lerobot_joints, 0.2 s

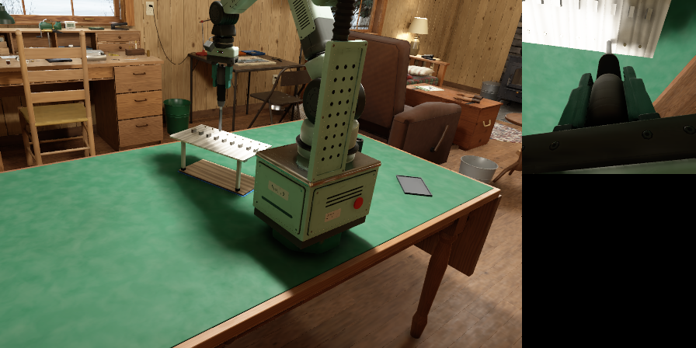R joints 5 29 8 95 -5 56 57, 498 -24 1071, 0 -1 -100, 79 61 0, 34. Camera -661 738 1392, 69 -58 -42, -61 -79 8
{"j1.pos": 5.1, "j2.pos": 28.6, "j3.pos": 8.0, "j4.pos": 95.5, "j5.pos": -4.8, "j6.pos": 56.1, "j7.pos": 57.4, "grip.pos": 36}

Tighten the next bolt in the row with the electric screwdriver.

{"j1.pos": 5.1, "j2.pos": 29.1, "j3.pos": 8.0, "j4.pos": 95.8, "j5.pos": -4.7, "j6.pos": 55.3, "j7.pos": 57.3, "grip.pos": 0}
